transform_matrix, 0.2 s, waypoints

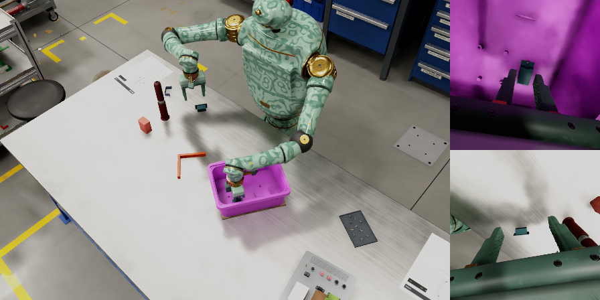R 412 -207 225, 0 -1 -100, 87 -50 0, 74. L 609 232 40, 0 1 -100, 55 83 1, 29. Base. Camera 1294 934 1521, -43 -48 -76, -69 72 -6
right matrix: 0.501 0.865 0.001 0.412 0.865 -0.501 -0.006 -0.207 -0.005 0.004 -1.000 0.225; gripper: 0.074
left matrix: -0.834 0.552 -0.004 0.609 0.552 0.834 0.015 0.232 0.012 0.010 -1.000 0.040; gripper: 0.029
base: 0.000 0.000 0.000

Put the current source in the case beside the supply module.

right matrix: 0.515 0.857 -0.026 0.387 0.856 -0.516 -0.041 -0.229 -0.049 -0.001 -0.999 0.192; gripper: 0.086
left matrix: -0.834 0.552 -0.004 0.609 0.552 0.834 0.016 0.232 0.012 0.011 -1.000 0.067
